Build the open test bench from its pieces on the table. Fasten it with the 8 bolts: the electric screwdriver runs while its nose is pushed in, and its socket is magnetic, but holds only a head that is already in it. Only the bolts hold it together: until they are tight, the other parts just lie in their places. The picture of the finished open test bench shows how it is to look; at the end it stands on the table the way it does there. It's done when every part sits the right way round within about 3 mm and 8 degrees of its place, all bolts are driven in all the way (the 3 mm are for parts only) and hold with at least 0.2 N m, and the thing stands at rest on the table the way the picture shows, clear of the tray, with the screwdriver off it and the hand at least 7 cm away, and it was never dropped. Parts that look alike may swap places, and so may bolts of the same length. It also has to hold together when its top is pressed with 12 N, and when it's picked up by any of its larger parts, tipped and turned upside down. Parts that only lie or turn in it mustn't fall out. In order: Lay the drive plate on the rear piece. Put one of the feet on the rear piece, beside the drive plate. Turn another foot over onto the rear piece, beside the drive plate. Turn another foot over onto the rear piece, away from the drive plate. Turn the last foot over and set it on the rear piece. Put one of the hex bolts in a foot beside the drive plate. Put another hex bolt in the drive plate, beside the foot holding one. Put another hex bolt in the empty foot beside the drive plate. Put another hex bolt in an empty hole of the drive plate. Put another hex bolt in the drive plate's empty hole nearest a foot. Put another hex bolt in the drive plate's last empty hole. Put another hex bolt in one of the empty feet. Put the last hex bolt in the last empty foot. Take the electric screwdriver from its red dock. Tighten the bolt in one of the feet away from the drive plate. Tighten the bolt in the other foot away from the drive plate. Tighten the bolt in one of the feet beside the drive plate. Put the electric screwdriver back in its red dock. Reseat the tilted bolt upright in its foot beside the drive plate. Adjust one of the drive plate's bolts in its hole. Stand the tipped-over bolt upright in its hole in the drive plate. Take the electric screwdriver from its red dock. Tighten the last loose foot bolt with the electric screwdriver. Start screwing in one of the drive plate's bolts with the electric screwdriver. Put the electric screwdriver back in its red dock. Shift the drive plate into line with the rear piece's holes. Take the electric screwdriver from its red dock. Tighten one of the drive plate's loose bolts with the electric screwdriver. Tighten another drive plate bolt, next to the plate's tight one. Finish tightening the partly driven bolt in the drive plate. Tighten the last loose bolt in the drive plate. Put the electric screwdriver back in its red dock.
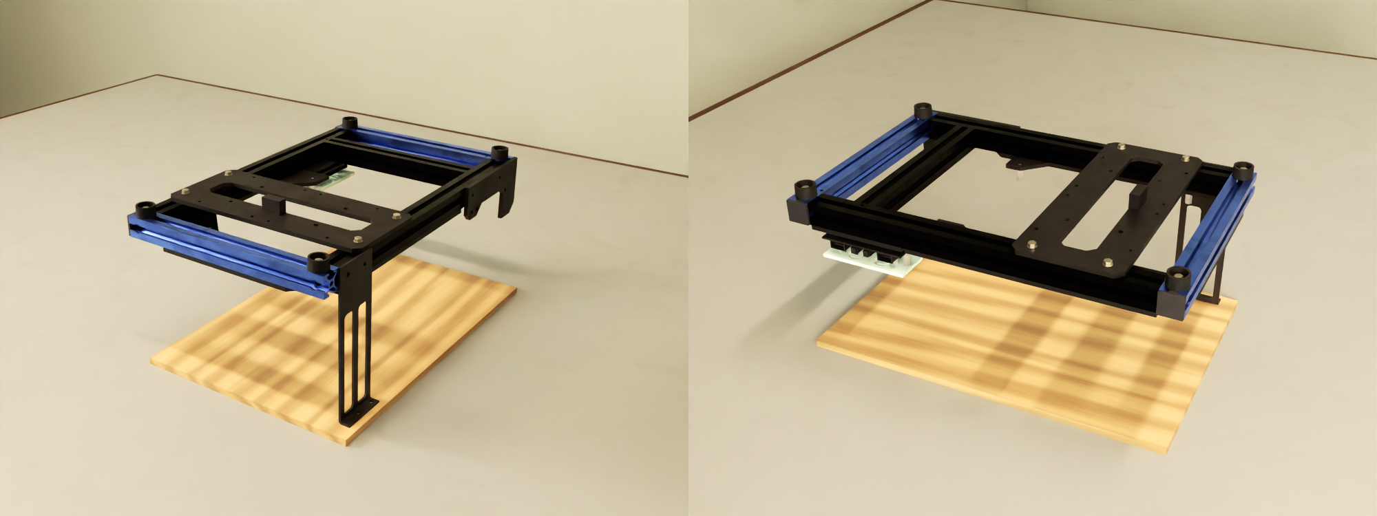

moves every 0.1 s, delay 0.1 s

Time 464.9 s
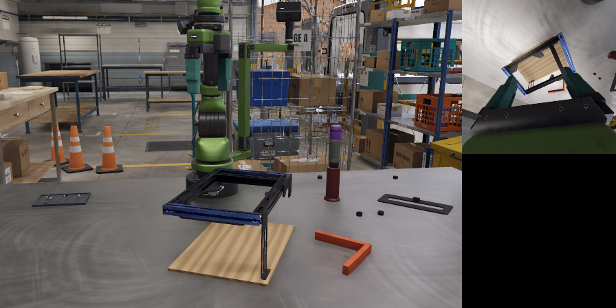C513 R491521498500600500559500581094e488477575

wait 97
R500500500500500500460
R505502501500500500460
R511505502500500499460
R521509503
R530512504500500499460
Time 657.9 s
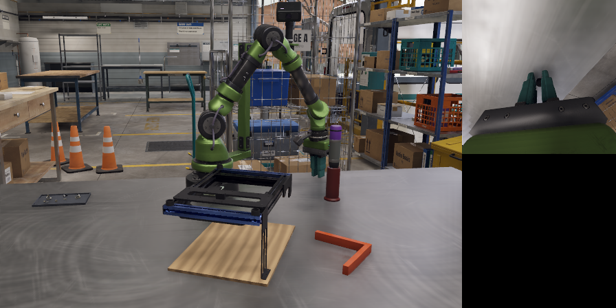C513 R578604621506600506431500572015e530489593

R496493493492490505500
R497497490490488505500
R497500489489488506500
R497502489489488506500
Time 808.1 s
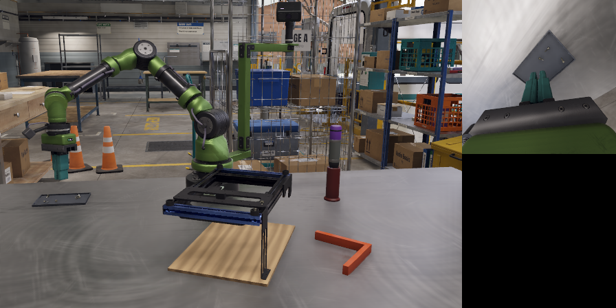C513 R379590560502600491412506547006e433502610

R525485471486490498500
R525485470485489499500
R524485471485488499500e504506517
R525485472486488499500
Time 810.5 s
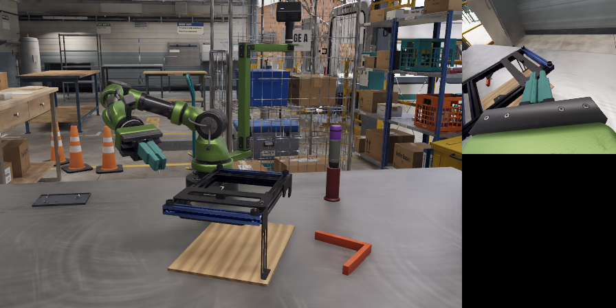C513 R467558476557533425420502440006e413531595

R530501460491512495500
R523503467493513496500
R515505475496512498500e515476465
R508508484498508500500
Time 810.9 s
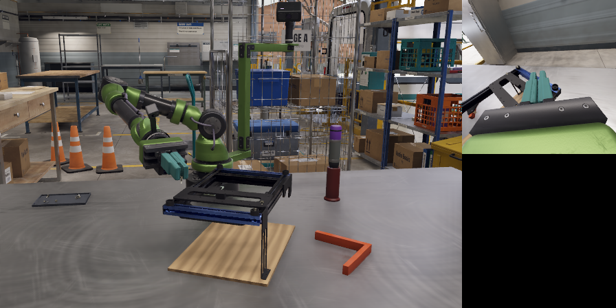C513 R480559460545519413411501454006e415527576

R504510492499505500500
R501509497
R499507499
R499504500
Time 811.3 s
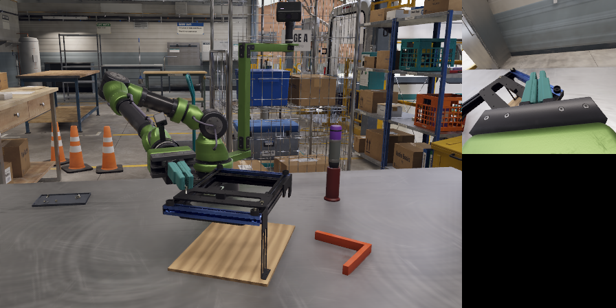C513 R481562457540518410408500460006e418524569

hold
R500500500
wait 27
R499500500
R497500499
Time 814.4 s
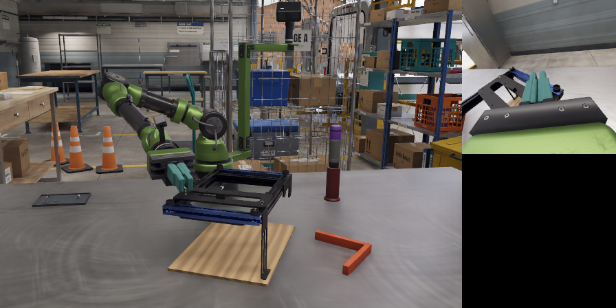C513 R481563457540518410409500460006e418525569

R495500498
R493501497
R493501497
R493501497
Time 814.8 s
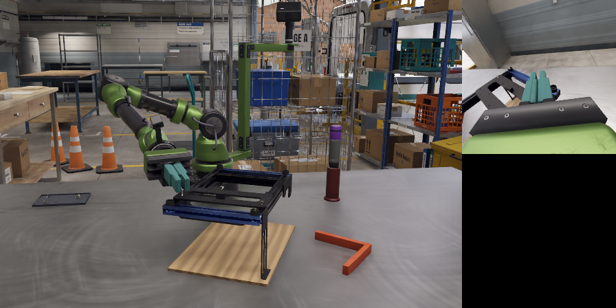C513 R479563456540518410408500460006e417526569

R492501496
R492501496
R493502497
R493503497501500500500
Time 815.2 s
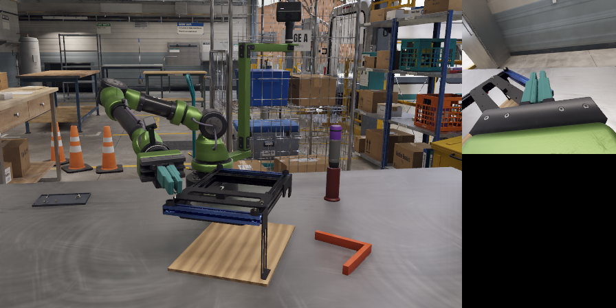C513 R476564454540518410409500460006e416529570

R495503498
R498503500
R499503500
hold
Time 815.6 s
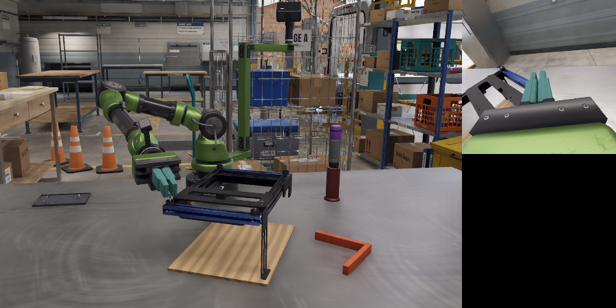C513 R474565453540519410409501460006e415531570

hold
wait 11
R500501500
R500502499
R500503499
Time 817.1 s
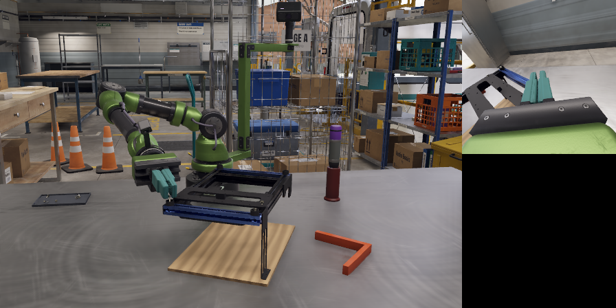C513 R474566453540519410409501460006e415531570

R500503500
R501502501
R501503501
hold
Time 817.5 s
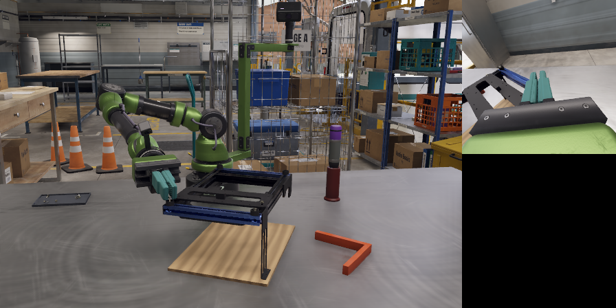C513 R474566453540518410408500460006e415532570

hold
hold
hold
hold
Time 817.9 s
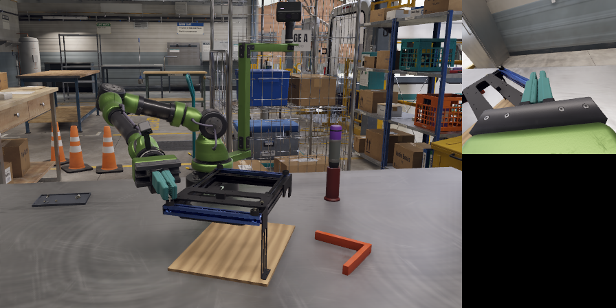C513 R474566453540518410408500460006e415532570

hold
hold
hold
hold
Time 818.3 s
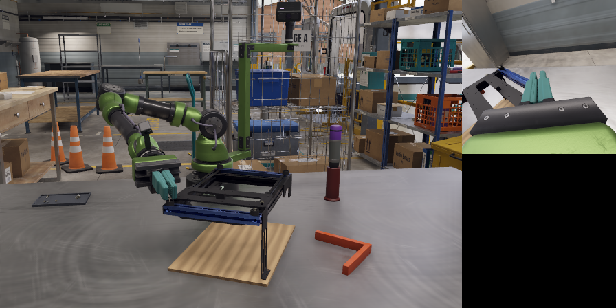C513 R474566453540518410408500460006e415532570

hold
hold
hold
R502502501
